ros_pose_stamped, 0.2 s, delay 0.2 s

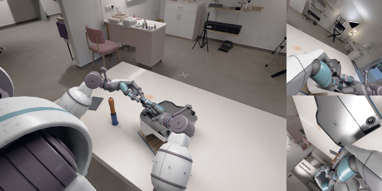R 539 -61 318, 9 93 35, 17 34 -93, 2, tips 21 42 153, 24 74 155, 8 56 81. L 544 -29 329, -8 -93 -36, -98 1 21, 8, tips 21 -39 153, 23 -78 154, 9 -55 81. Base. Camera 16 -441 884, 63 46 -63, 58 -81 -1
right_pose: {position: {x: 0.5386, y: -0.0610, z: 0.3183}, orientation: {x: -0.569, y: -0.011, z: -0.096, w: 0.817}}
right_gripper: {position: 0.0018}
right_thumb: {thumb_x: 0.0211, thumb_y: 0.0424, thumb_z: 0.1534}
right_index: {index_x: 0.0240, index_y: 0.0736, index_z: 0.1551}
right_middle: {middle_x: 0.0085, middle_y: 0.0555, middle_z: 0.0806}
left_pose: {position: {x: 0.5436, y: -0.0290, z: 0.3292}, orientation: {x: 0.622, y: -0.543, z: 0.331, w: 0.457}}
left_gripper: {position: 0.0076}
left_thumb: {thumb_x: 0.0214, thumb_y: -0.0385, thumb_z: 0.1534}
left_index: {index_x: 0.0235, index_y: -0.0776, index_z: 0.1545}
left_middle: {middle_x: 0.0091, middle_y: -0.0555, middle_z: 0.0807}
base: {forward: 0.0000, left: 0.0000, turn_left: 0.000}

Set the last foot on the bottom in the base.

right_pose: {position: {x: 0.5385, y: -0.0609, z: 0.3183}, orientation: {x: -0.569, y: -0.011, z: -0.095, w: 0.817}}
right_gripper: {position: 0.0121}
right_thumb: {thumb_x: 0.0210, thumb_y: 0.0347, thumb_z: 0.1534}
right_index: {index_x: 0.0230, index_y: 0.0809, index_z: 0.1551}
right_middle: {middle_x: 0.0084, middle_y: 0.0555, middle_z: 0.0826}
left_gripper: {position: 0.0000}
left_thumb: {thumb_x: 0.0222, thumb_y: -0.0441, thumb_z: 0.1519}
left_index: {index_x: 0.0246, index_y: -0.0727, index_z: 0.1535}
left_middle: {middle_x: 0.0091, middle_y: -0.0555, middle_z: 0.0806}
base: {forward: 0.0000, left: -0.0001, turn_left: 0.000}
